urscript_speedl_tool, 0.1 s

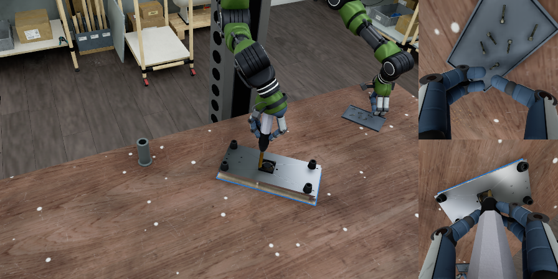R 182 731 818, 0 100 -1, -82 1 57, 18, tips 0 -16 145, 12 20 146, -12 18 146. L 661 899 1136, 0 98 -21, 4 21 98, 7, tips 0 12 129, 12 -12 130, -12 -12 131. Base. Camera 1683, 1 68 73, 100 -2 0

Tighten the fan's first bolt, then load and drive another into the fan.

speedl(in_tool([0.000, 0.000, 0.000, 0.00, 0.00, 0.00]), a=5) # right
rq_move(247) # right
set_thumb([0.000, 0.000, 0.000]) # right
set_index([0.000, 0.000, 0.000]) # right
set_middle([0.000, 0.000, 0.000]) # right
speedl(in_tool([-0.004, 0.009, 0.033, 0.00, 0.00, 0.00]), a=5) # left
rq_move(254) # left
set_thumb([0.000, -0.019, -0.004]) # left
set_index([0.000, 0.000, 0.000]) # left
set_middle([0.000, 0.000, 0.000]) # left
set_base([0.000, 0.000, 0.00])
